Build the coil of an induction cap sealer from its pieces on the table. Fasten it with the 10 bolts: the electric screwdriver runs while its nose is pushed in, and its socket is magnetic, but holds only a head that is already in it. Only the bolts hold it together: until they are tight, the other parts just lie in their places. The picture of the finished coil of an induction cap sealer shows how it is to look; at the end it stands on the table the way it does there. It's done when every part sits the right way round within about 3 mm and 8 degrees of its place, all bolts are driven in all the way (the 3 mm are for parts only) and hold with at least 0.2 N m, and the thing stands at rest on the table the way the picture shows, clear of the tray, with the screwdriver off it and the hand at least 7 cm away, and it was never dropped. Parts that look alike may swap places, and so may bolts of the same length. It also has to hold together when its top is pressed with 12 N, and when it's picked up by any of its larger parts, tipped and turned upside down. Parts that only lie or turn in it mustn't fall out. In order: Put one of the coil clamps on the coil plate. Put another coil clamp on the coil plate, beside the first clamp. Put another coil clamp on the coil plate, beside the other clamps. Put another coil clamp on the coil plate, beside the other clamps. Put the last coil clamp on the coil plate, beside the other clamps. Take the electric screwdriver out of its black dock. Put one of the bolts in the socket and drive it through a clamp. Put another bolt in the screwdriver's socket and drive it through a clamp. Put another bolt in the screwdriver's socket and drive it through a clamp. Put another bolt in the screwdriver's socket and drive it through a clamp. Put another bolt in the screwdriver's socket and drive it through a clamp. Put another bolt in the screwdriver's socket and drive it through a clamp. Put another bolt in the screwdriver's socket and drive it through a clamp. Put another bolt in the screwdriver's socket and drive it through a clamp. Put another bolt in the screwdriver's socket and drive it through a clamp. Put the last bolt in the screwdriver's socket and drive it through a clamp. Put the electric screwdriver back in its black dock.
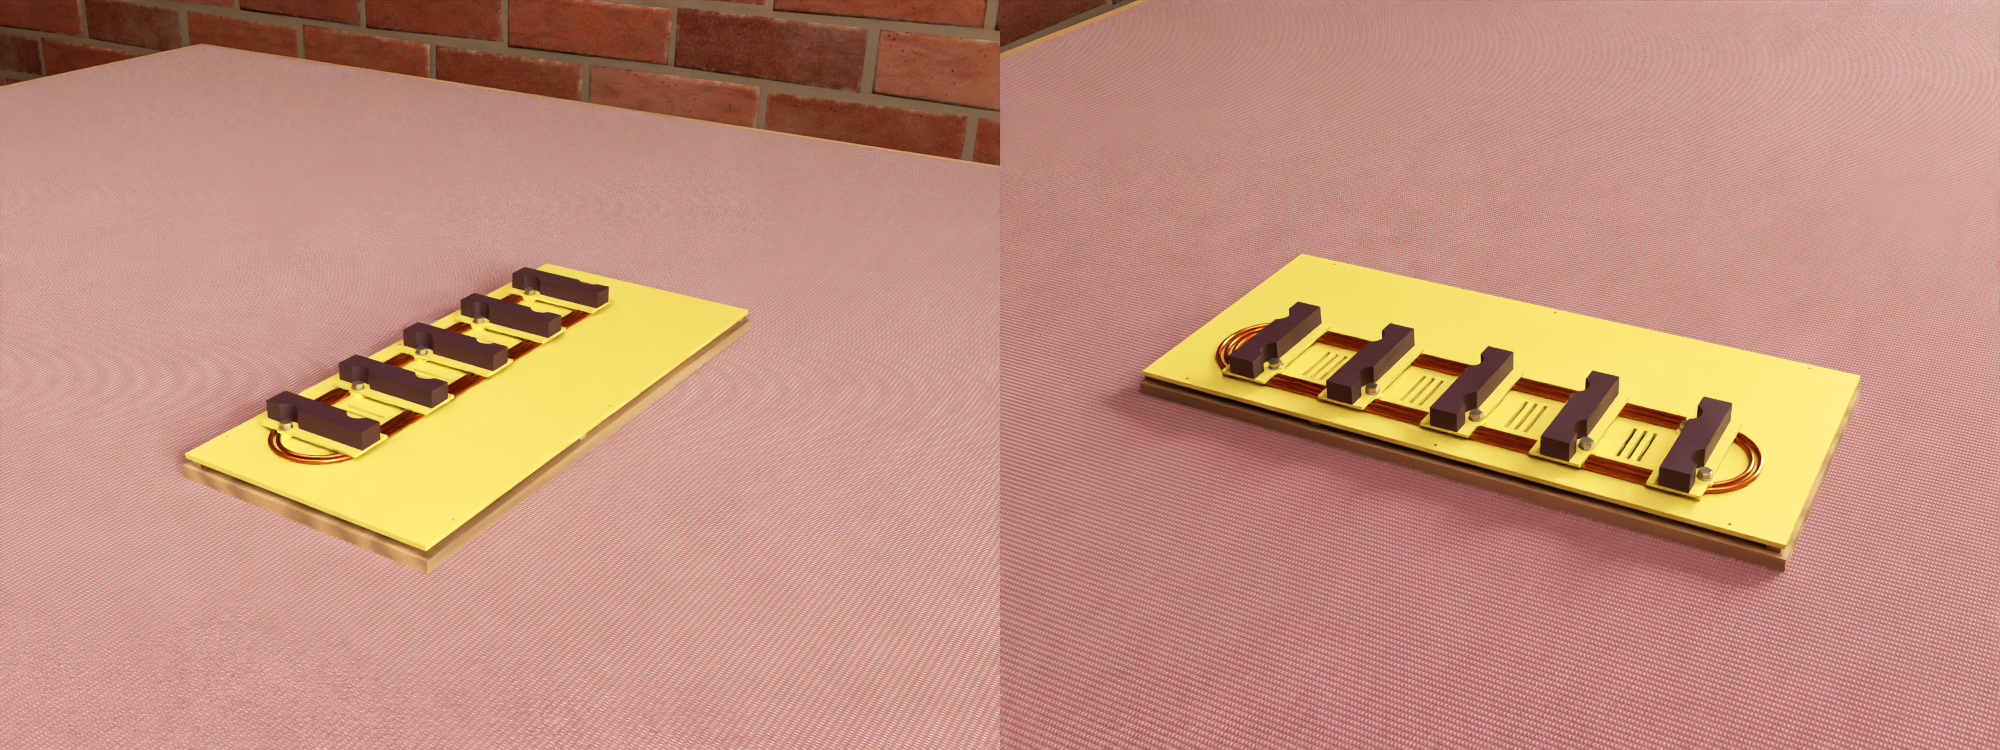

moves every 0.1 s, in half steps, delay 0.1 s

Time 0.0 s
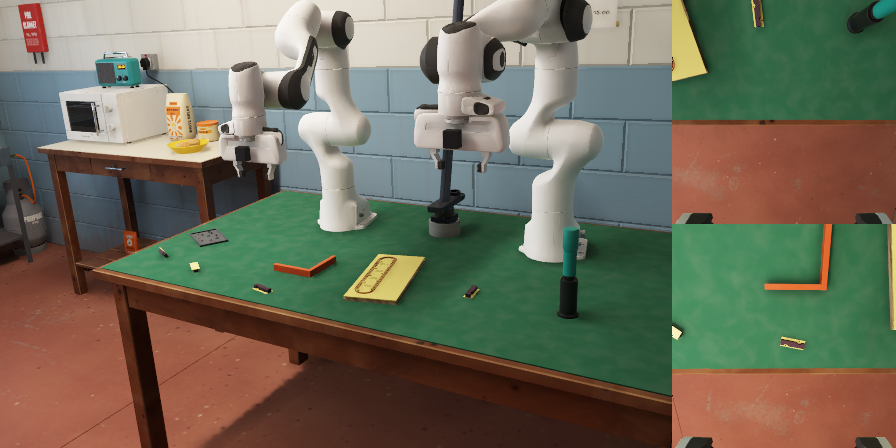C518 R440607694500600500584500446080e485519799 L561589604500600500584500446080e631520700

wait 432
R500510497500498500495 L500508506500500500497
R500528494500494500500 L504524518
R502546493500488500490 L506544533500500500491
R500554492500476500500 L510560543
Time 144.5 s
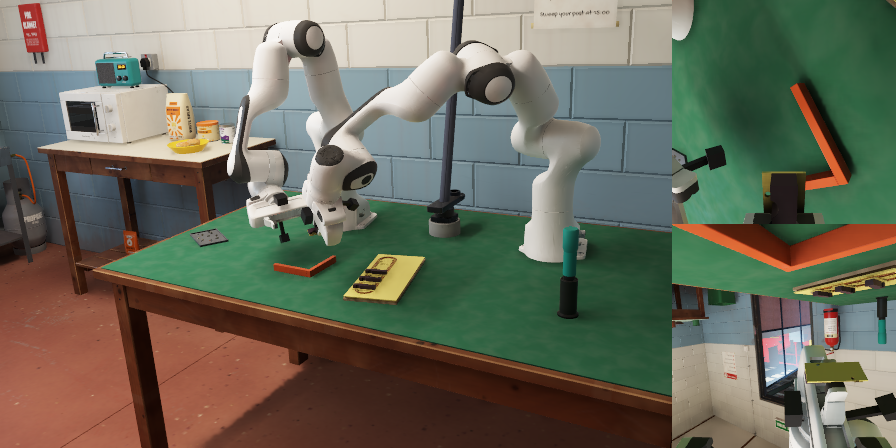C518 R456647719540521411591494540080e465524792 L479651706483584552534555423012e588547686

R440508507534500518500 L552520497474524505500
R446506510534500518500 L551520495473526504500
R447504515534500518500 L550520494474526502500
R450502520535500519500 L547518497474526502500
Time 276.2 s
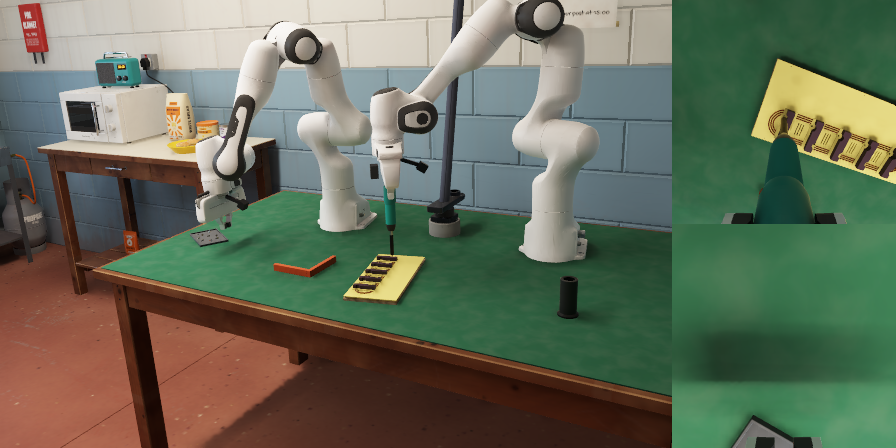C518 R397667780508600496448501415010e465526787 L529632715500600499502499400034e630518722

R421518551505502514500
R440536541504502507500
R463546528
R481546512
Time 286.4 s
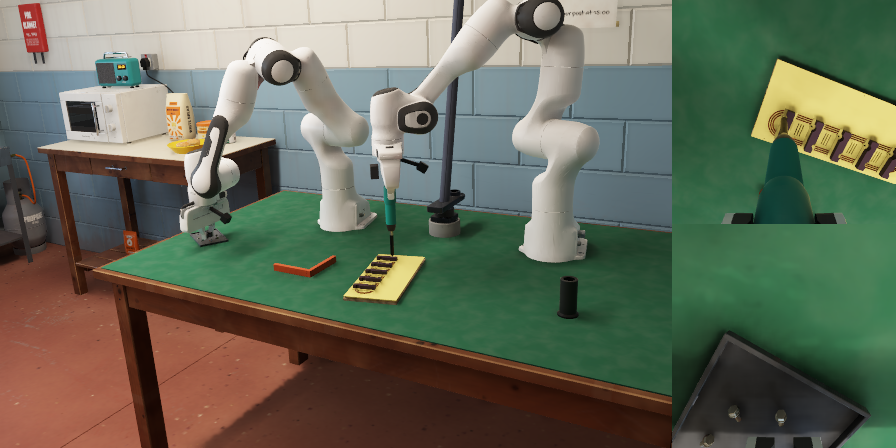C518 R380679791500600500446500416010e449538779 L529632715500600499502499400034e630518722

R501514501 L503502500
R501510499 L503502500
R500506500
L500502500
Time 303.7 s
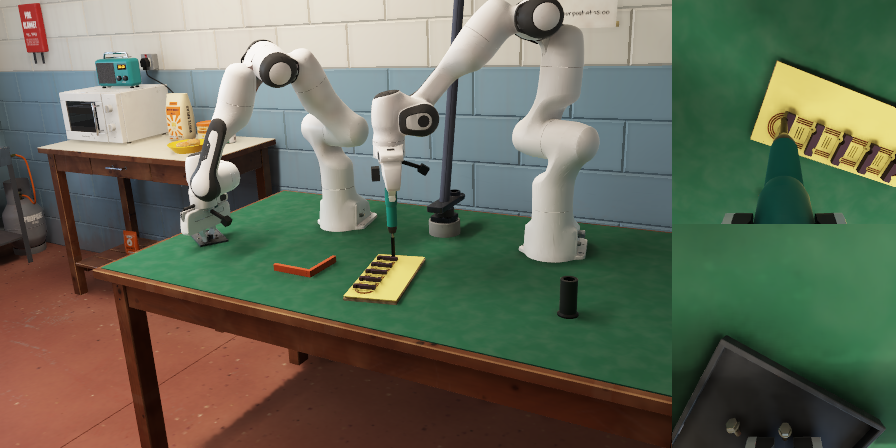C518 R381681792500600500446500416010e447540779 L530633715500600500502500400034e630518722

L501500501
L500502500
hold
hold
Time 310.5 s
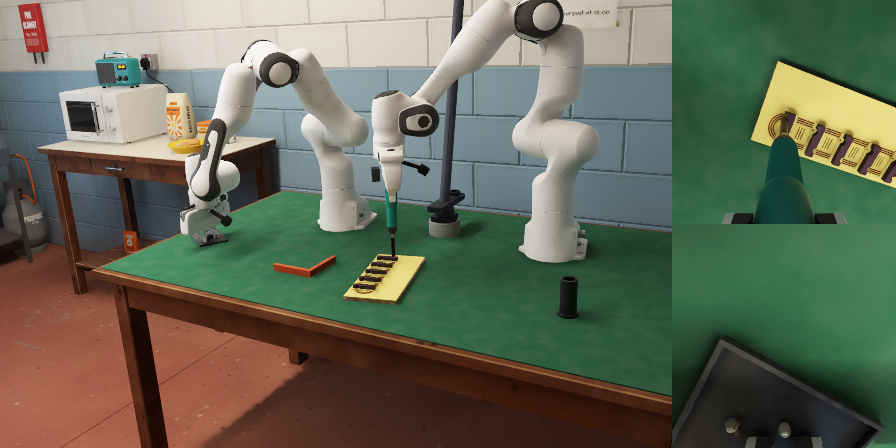C518 R381681792500600500446500416010e447540779 L530634715500600500502500400034e629518722

hold
L499500501
L500502500
L499502499
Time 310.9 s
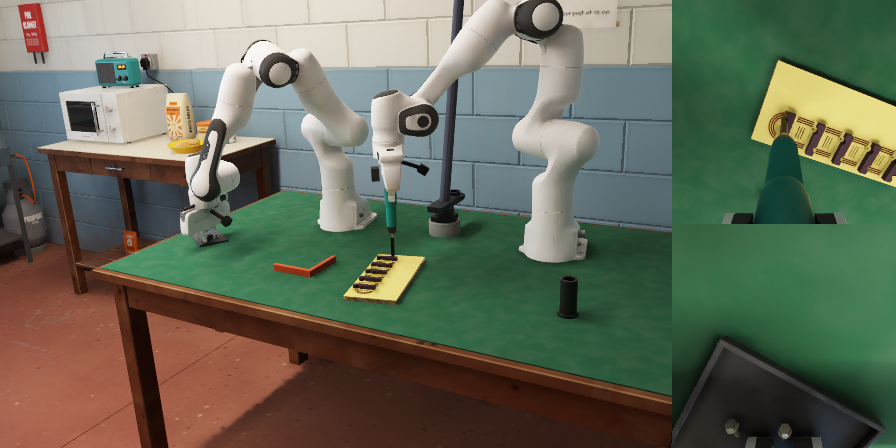C518 R381681792500600500446500416010e447540779 L530634716500600500502500400034e629518722

hold
hold
L500500500
hold
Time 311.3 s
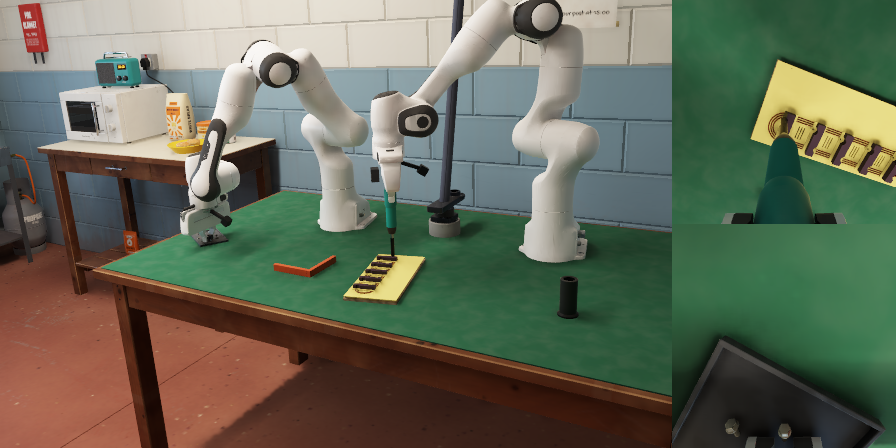C518 R380681792500600500446500416010e447540779 L530634715500600500502500400034e629519721

hold
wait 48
R500500500500500500490
hold
hold
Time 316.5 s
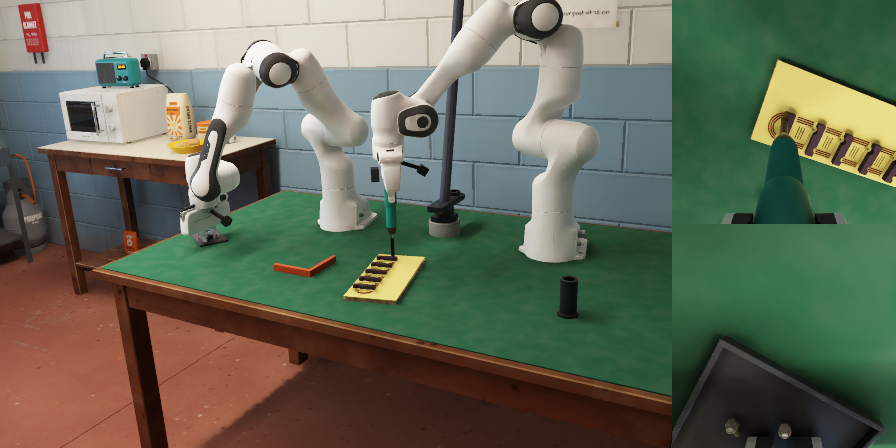C518 R380681792500600500446500416010e447540779 L530634715500600500502500400034e629519721

hold
hold
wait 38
R500496500
R501476499
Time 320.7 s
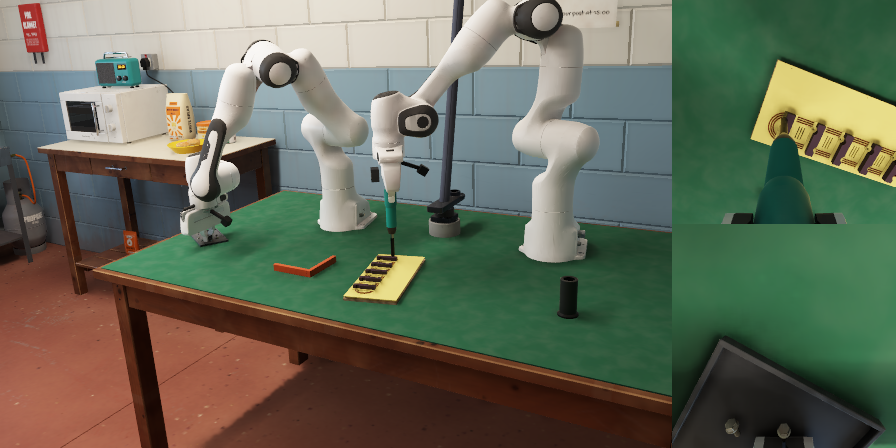C518 R381681792500600500446500416002e447540779 L530634715500600500502500400034e629519721

R504456496
R520448483
R537452470
R556468452500500497500
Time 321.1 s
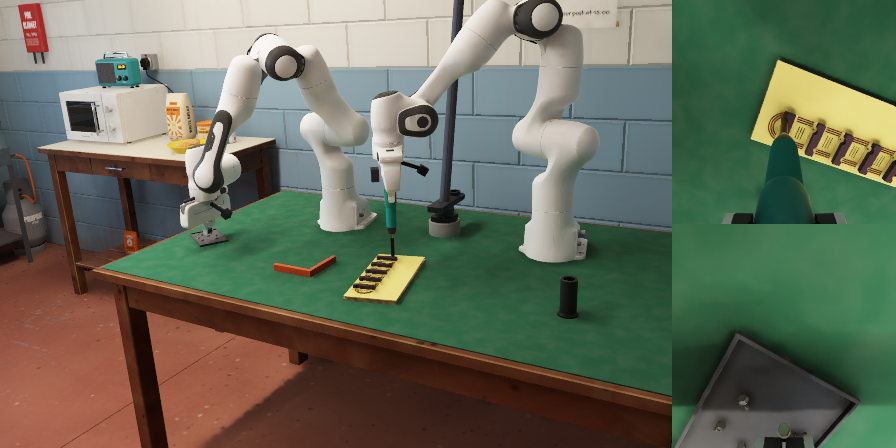C518 R381675791500600500445500416002e453534781 L530634715500600500502500400034e629519721

R570488441499498493500
R579500435497496489500
R582502432495494486500
R582502429495494483500
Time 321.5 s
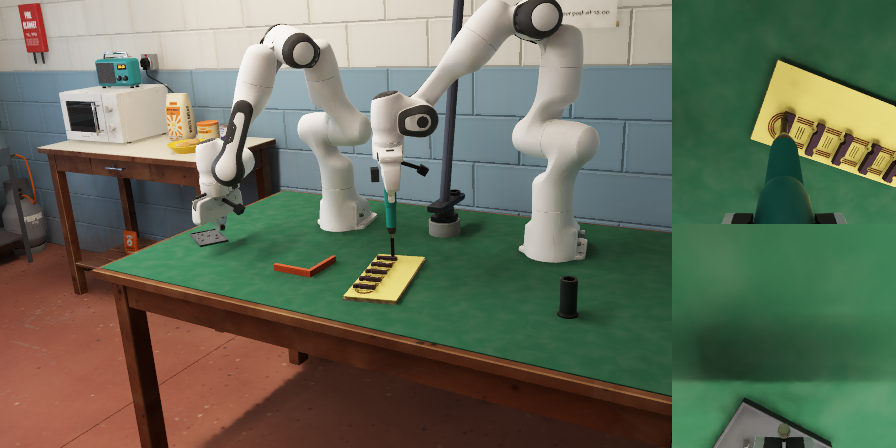C518 R394669780503600499446501416002e464528784 L530634715500600500502500400034e629519721

R581502431493494481500
R579498435493494479500
R578494436492494480500
R578494436492492480500
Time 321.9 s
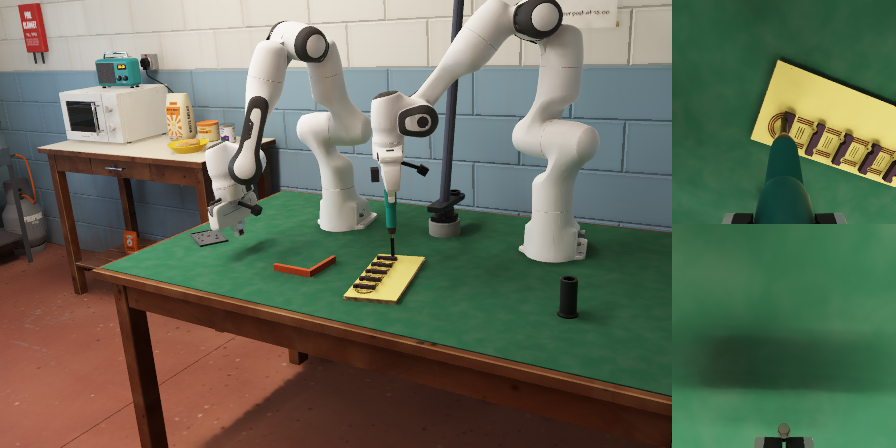C518 R414669764517598495450504413002e469525786 L530634715500600500502500400034e629519721

R579496438491492479500
R579494435491494479500
R578494431491494479500
R578496431491494479500
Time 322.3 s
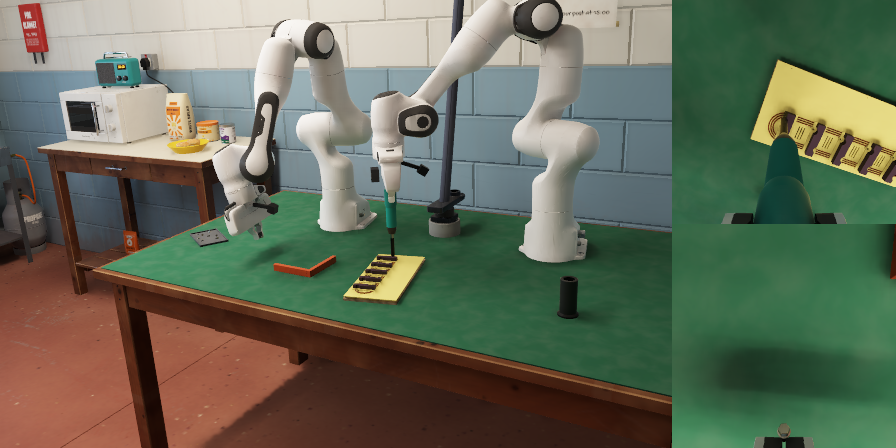C518 R431668750531594491455506411002e473524786 L530634715500600500502500400034e629519721

R578498431491494479500
R578496431489494480500
R578496434489494480500e519508473
R578498434489494480500
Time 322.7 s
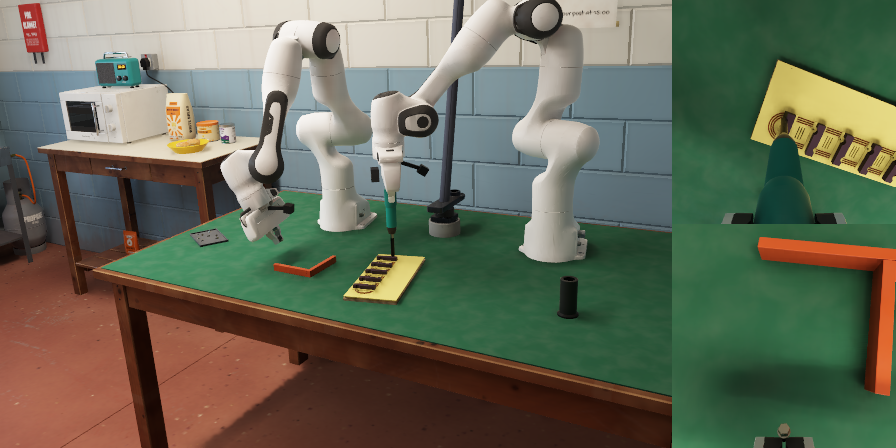C518 R448668736545588487460507408002e476525783 L530634715500600500502500400034e629519721

R575498434489494480500
R576498432489496480500
R578496431489496480500
R579496432489496480500
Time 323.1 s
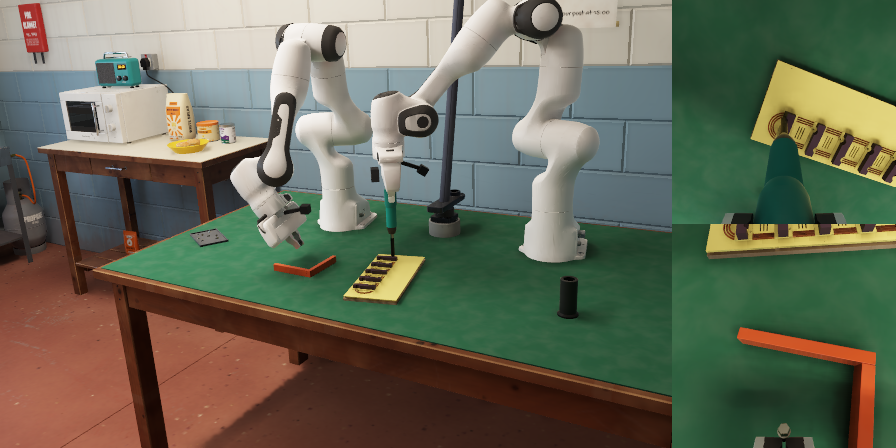C518 R465667721558580483465505406002e479527777 L530634715500600500502500400034e629519721

R579496435488496481500
R579496435488496481500 L500502500
R579496435489496483500 L500504500
R579496435490498484500 L500506500
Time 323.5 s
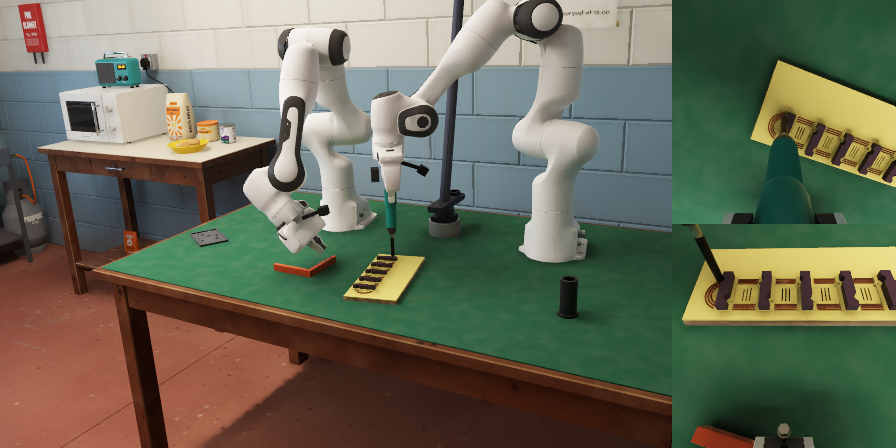C518 R480666709568571480469503405002e482530770 L530634715500600500502500400034e629519721

R578498436493498487500 L500508500
R572504436495498491500
R563510439494500494500
R548528454
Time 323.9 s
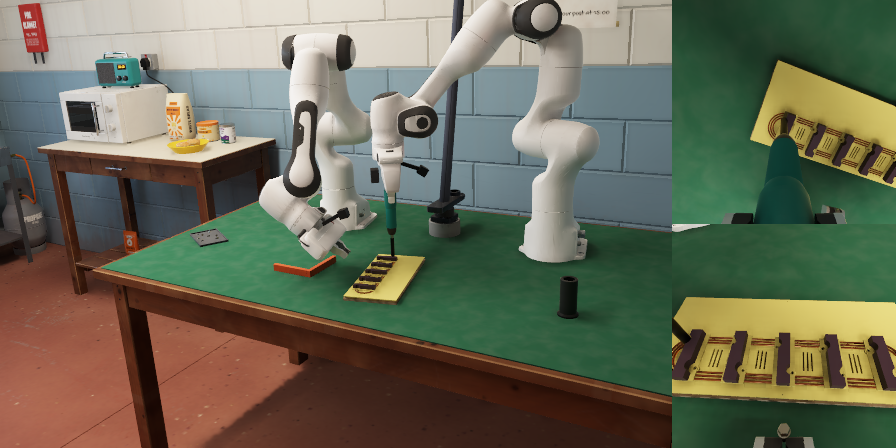C518 R499666694576562478472501404002e485534764 L530635715501600500502500400034e628519721

R530542471
R514546486
R504538493
R500524497
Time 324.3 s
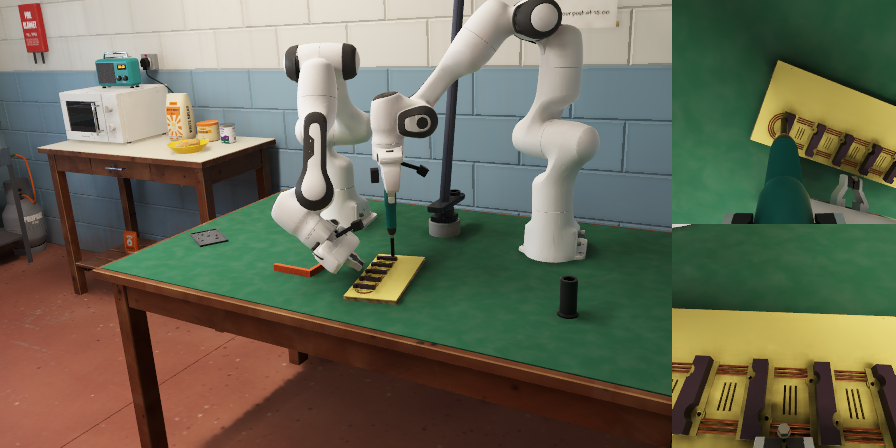C518 R507673687576560477472500404002e487541756 L530635715501600500502500400034e628519721

R499512499
R499506499
R500506497
R500504497
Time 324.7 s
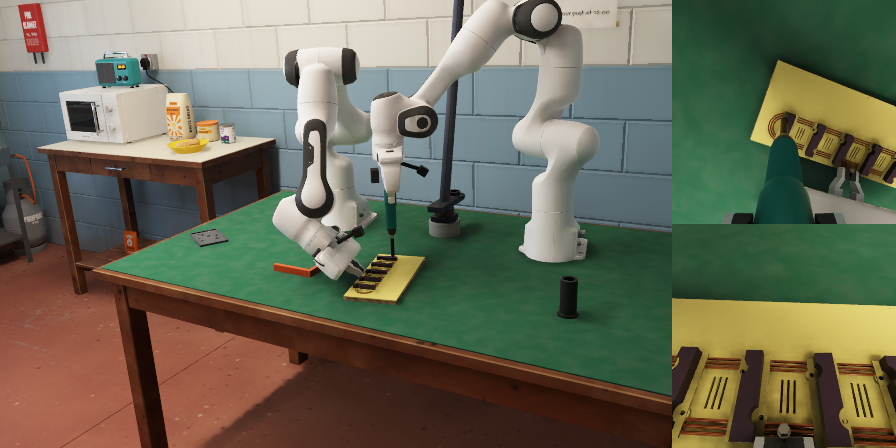C518 R507677687576560477471500404002e486543754 L530635715501600500502500400034e628519721

R499504499 L500506500
hold
hold
hold
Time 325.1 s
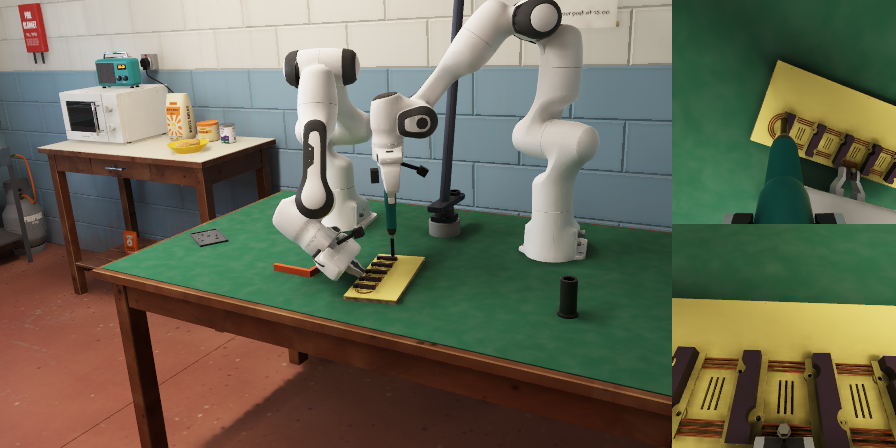C518 R507677686576560477471500404002e486544754 L530635715501600500502500400034e628519721

hold
hold
L503506500
hold
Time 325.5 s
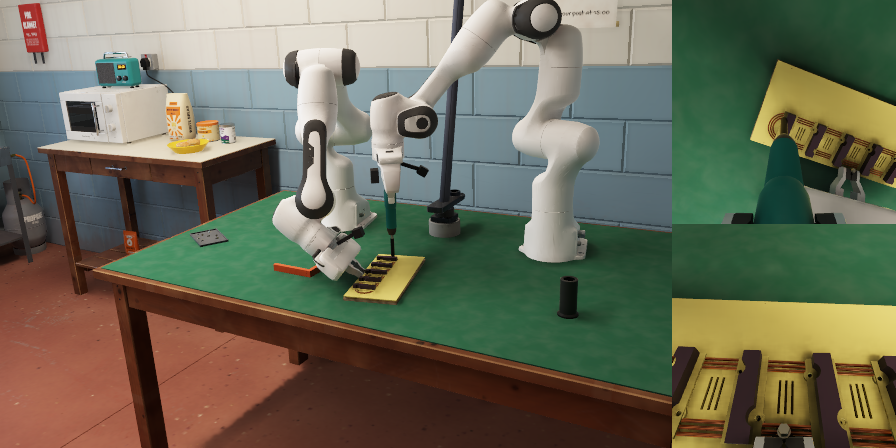C518 R507677686576560477471500404002e486544754 L530635715501600500502500400034e628519721

L500506500
hold
hold
hold
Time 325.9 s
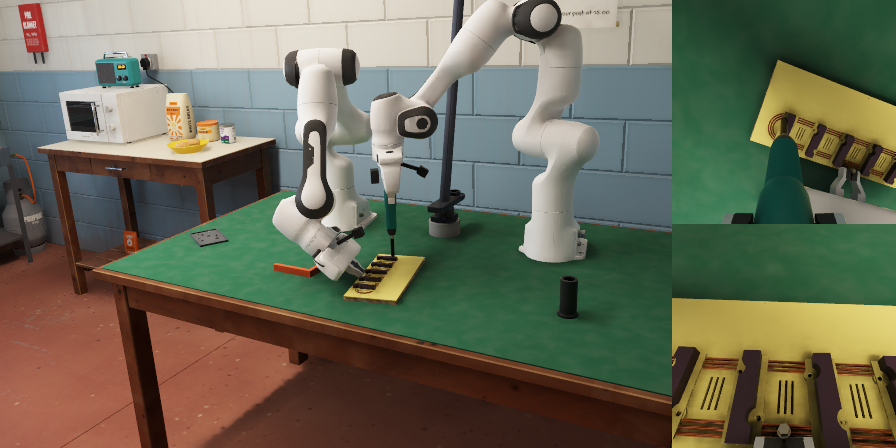C518 R507677686576560477471500404002e486544754 L530635715501600500502500400034e628519721

hold
hold
hold
L501506499
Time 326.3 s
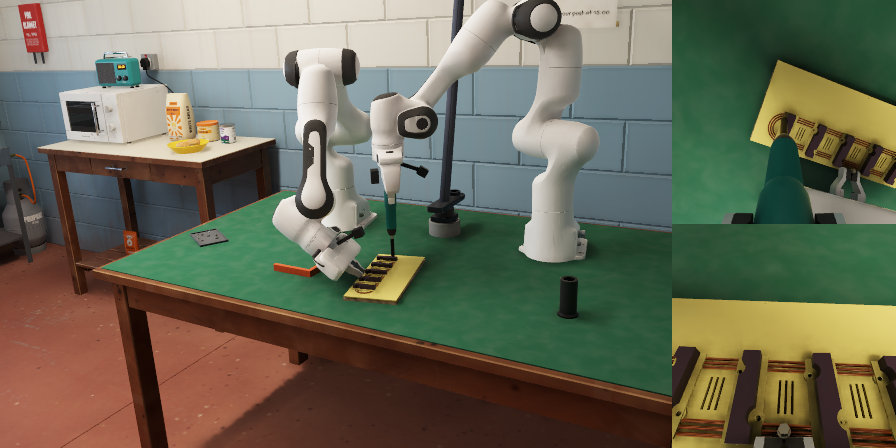C518 R507677686576560477471500404002e486544754 L530635715501600500502500400034e628519721

hold
L500506500
hold
L500506500
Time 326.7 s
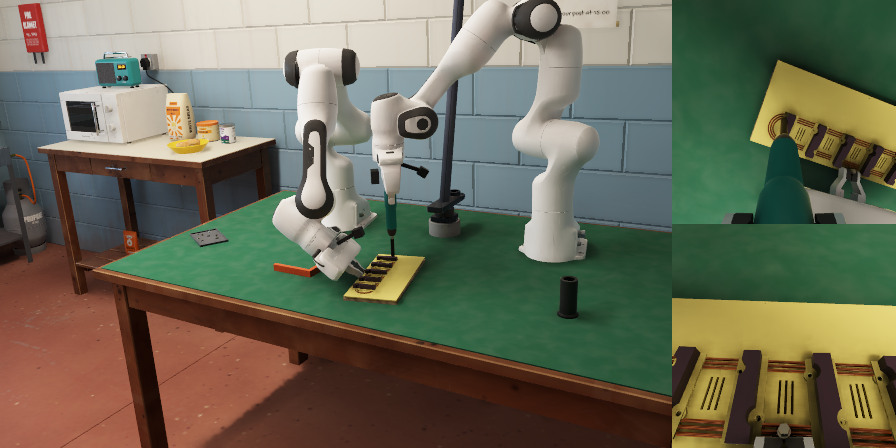C518 R507677686576560477471500404002e486544754 L530635715501600500502500400034e628519720

hold
L503508500
hold
hold
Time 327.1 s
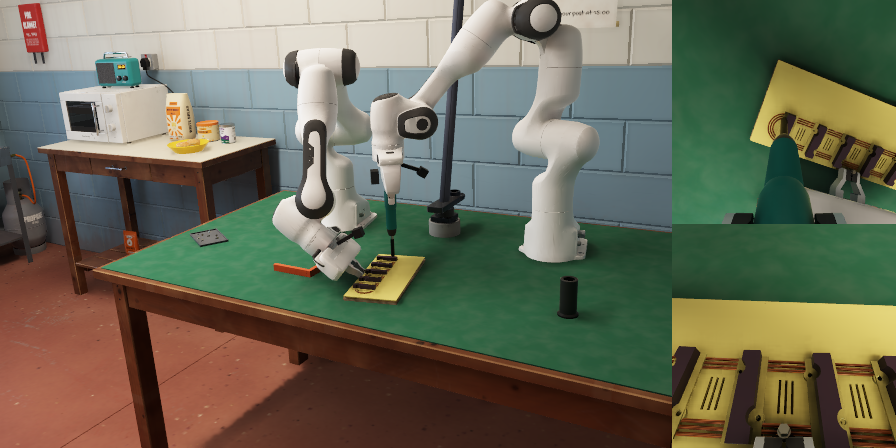C518 R507677686576560477471500404002e486544754 L530636715500600500502500400034e628519720

hold
L500506500
hold
hold
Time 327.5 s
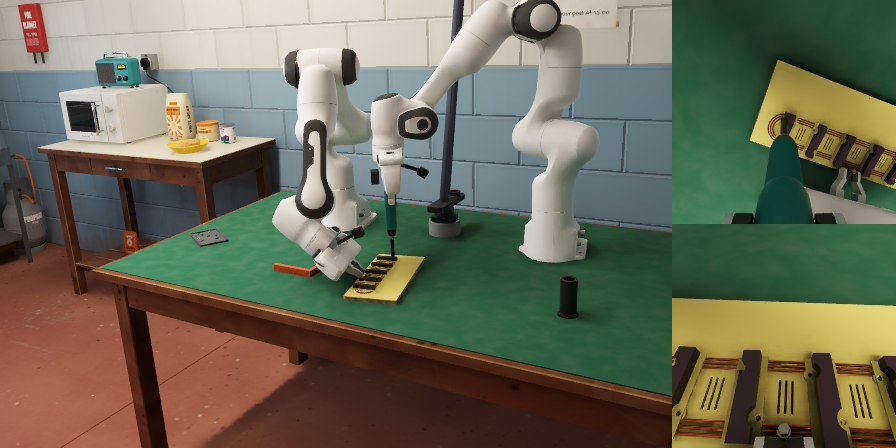C518 R507677686576560477471500404002e486544754 L530636715500600500502500400034e628519720

hold
hold
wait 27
L500496500
L500482500
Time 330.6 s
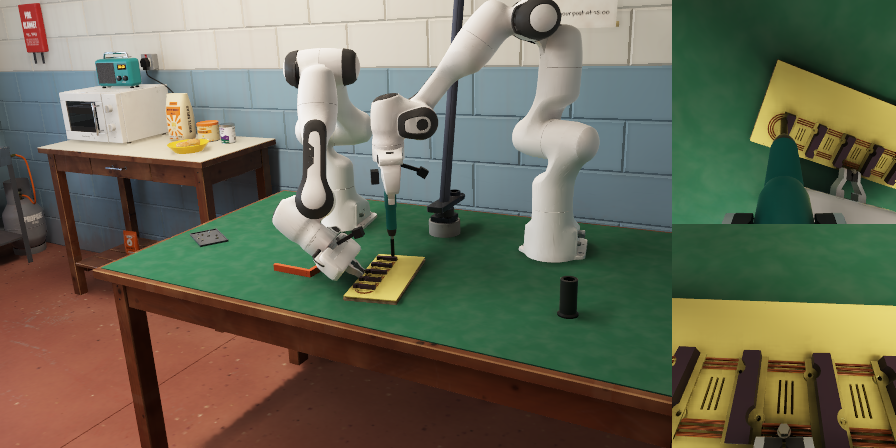C518 R507677686576560477471500404002e486544754 L530636715500600500502500400034e627519720

L499466499
L493450498
L483450497500504500500
L477458497500508500500
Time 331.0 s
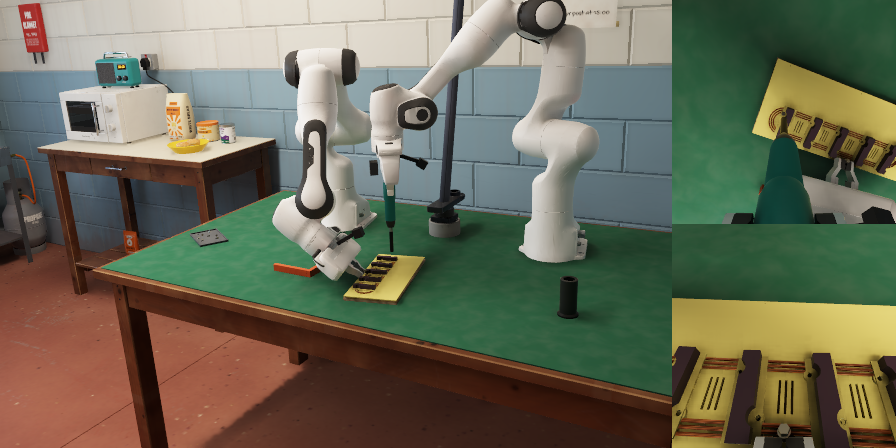C518 R507677686576560477471500404002e486544754 L529629715500600500502500400034e631518723

R500488503 L475464497501512499500
R501468504 L470466498500512500500
R505454514500498497500 L472468499500512500500
R509456530499496493500 L473470501500512500500
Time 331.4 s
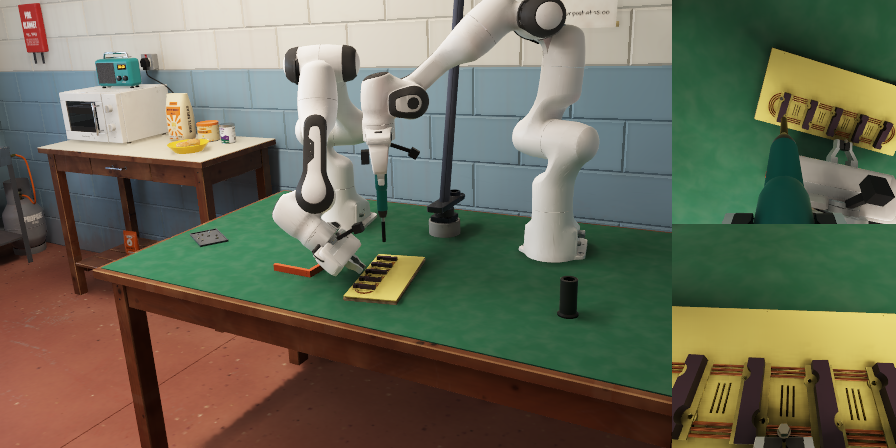C518 R507674687576560476471499404002e486541756 L524621715501600500494500400034e631518722

R512470544496494484500e497480523 L475470500501510501500
R514484555495488474500 L475472500501510501500
R516494563495486469500 L477480500500508500500
R514494561495486466500 L483492500500506500500
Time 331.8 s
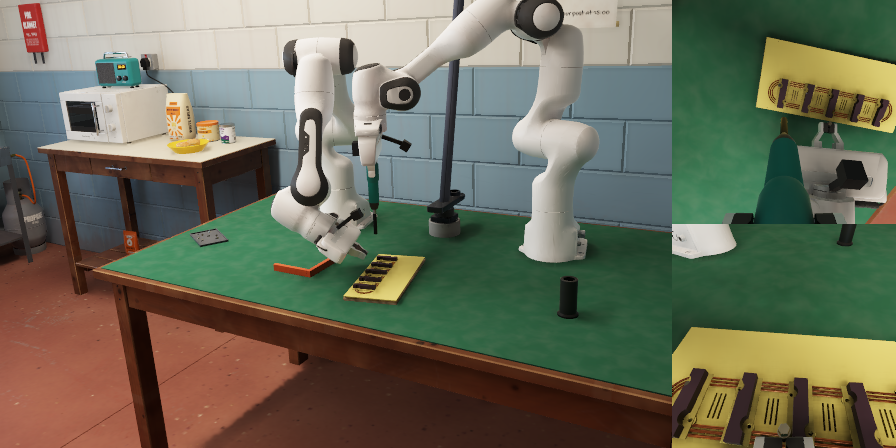C518 R510667697585549480477500403002e486537761 L517614714500600500484500401034e629518721

R514496561494488467500 L486498500
R513498560492488469500 L487498498500502500500
R510500554496490476500 L492502500
R509500544499494484500 L497508500
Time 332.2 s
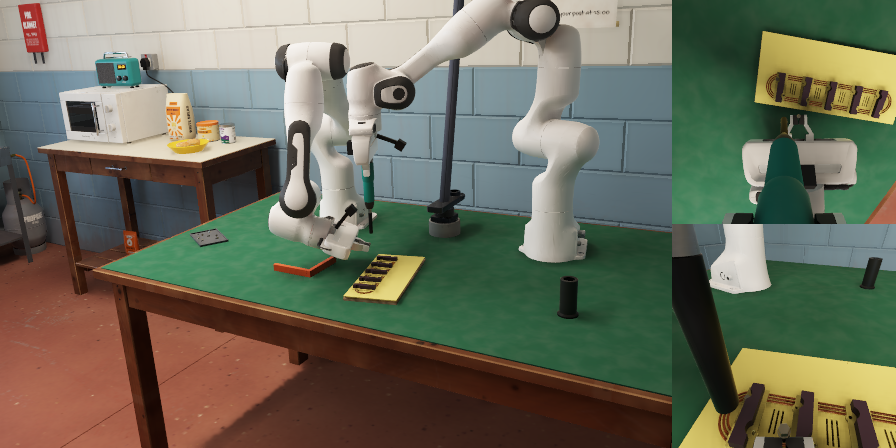C518 R512666708594531485484499401002e480539759 L515614714500600500482500402034e626519719

R504500527 L500512500
R503502511 L500514500
L499508499
hold
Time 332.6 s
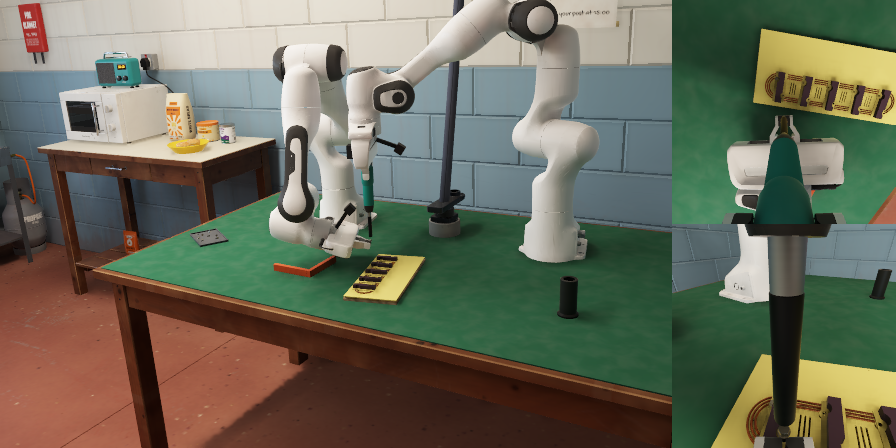C518 R514666715596524487487499401002e478540758 L514617714500600500482500402034e625519718

L500498500
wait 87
R500498500
R500494500500498500500
R500490500500494500500
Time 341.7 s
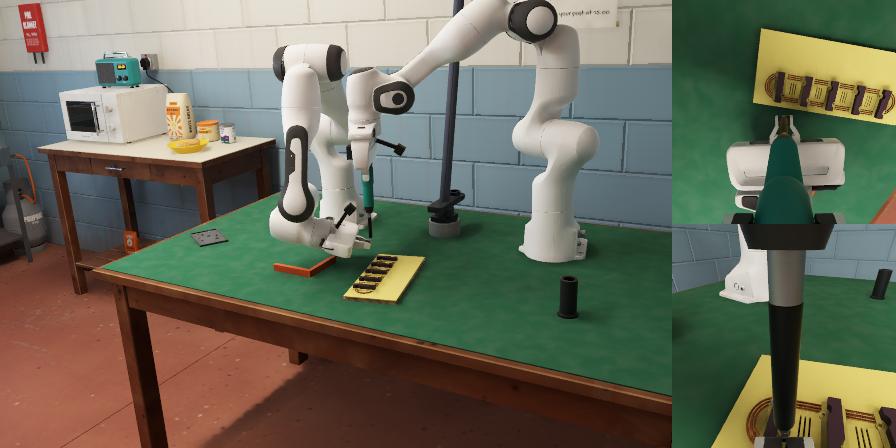C518 R514666715596524487487499401002e478540758 L514617714500600500482500402034e624519718

R500492500
R500494500
R500496500
R500496500
